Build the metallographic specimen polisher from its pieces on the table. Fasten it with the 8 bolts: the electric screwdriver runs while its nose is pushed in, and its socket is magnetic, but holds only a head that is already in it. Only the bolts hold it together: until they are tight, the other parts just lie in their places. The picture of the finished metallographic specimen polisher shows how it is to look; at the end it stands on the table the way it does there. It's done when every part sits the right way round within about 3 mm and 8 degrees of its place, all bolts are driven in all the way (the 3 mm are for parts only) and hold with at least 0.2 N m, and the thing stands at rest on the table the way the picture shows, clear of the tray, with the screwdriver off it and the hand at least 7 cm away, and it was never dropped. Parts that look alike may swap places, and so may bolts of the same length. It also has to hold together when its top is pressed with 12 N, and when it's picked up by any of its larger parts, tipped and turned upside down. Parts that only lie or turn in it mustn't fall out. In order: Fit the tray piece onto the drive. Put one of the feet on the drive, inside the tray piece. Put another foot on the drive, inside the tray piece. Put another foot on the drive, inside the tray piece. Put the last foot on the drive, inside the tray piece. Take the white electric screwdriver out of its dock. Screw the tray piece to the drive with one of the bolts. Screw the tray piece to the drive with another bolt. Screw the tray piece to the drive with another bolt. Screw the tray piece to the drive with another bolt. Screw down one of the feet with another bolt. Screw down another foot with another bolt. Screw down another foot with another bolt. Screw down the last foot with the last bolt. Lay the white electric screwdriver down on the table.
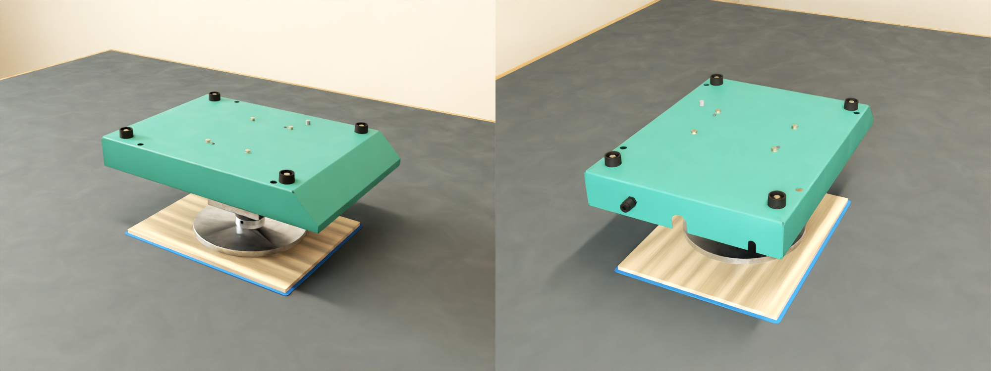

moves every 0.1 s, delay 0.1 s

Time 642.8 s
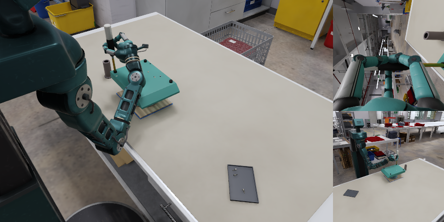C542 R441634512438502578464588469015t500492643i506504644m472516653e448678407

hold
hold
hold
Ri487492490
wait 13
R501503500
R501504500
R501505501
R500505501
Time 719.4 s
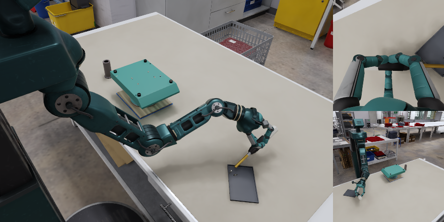C542 R592683410560576475420559489016t500492643i506504644m471517653e484667398

hold
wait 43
R499497500
R499495501
R500493501
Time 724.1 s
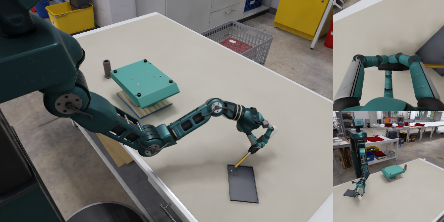C542 R591683410560576475420559489016t500492643i506504644m471517653e484667398

R501490501501500500500
R501488501504501500500
R501487502507503500500
R501488502509504500500
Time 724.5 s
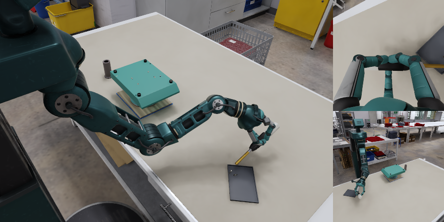C542 R592679411560577478420560492016t500492643i506504644m471517653e485666398

R501491501512505500500
R501492500515506499500
R501494500516507499500
R501495501517508499500
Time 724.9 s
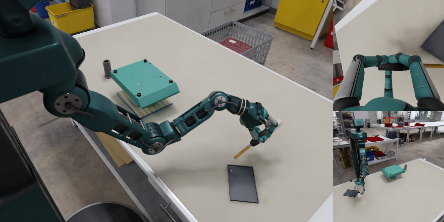C542 R593676412559580488421560510016t500492643i506504644m471517653e487665398

R501496501517508499500
R501497501517507499500
R500497501517507499500
R500497500517508500500
